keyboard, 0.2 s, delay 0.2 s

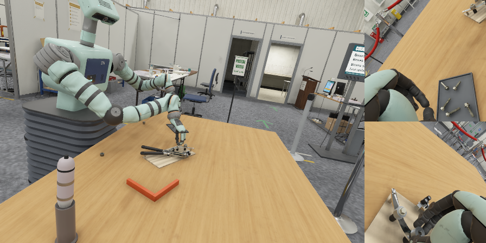R 39 401 925, 0 100 0, 54 0 -84, 10, tips 13 27 104, 20 49 106, 6 50 105. L -6 337 1276, 0 100 0, -89 0 45, 0, tips 15 -32 90, 15 -47 91, 6 -37 62. Base. Camera 449, 4 30 95, 99 -14 0

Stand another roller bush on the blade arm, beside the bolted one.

R> a1 f5 s1 x10
